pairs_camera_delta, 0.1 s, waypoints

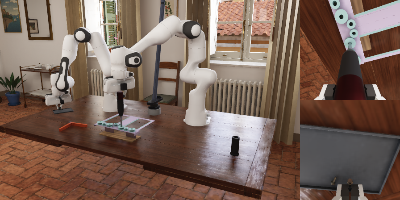R -735 61 2211, 2 96 26, -82 17 -55, 2. L -174 -22 1581, 2 96 27, 75 -19 64, 37. Camera 669, -1 -96 -27

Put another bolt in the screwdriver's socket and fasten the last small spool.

R: position x=+30 y=-16 z=-56 rotation rx=-0.6 ry=-4.9 rz=-8.5 grip=-2 | L: position x=+0 y=+3 z=+1 rotation rx=-0.1 ry=+0.0 rz=+0.1 grip=-10
